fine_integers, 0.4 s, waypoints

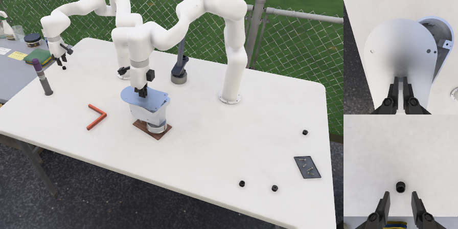R 146 -746 65, 0 0 -100, 100 0 0, 40. L 471 -10 272, -1 0 -100, -100 6 1, 7. Camera 1255 409 1010, -66 -24 -71, -34 94 0
14633,-74646,6544,-22192,-22221,-30,4035,47129,-999,27238,21497,-22828,-60,748

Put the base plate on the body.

14613,-74656,6547,-22117,-22357,-26,4036,45761,-3616,24382,18893,-25031,-63,31
